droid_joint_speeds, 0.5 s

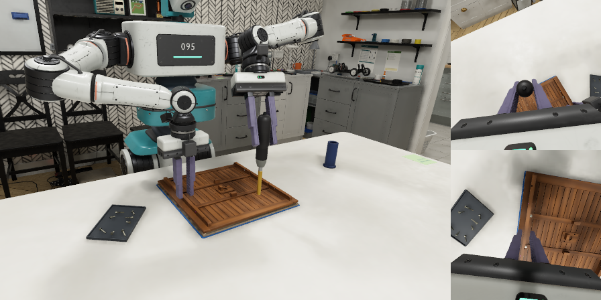R joints 79 37 -96 110 -102 81 -106, 402 -127 45, 0 1 -100, -2 100 1, 22. L joints 107 21 -103 99 -101 67 -115, 551 19 221, 46 -14 -88, -29 -96 0, 34. Torso joints 339. Base. Camera 1107 -431 457, -80 49 -35, 51 86 3

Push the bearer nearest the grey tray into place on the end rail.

[0.16, 0.04, 0.06, 0.09, 0.17, 0.10, 0.13, 0.83, 0.00, 0.00, 0.00, 0.00, 0.00, 0.00, 0.00, 1.00, -0.001, 0.000, 0.000, 0.000]
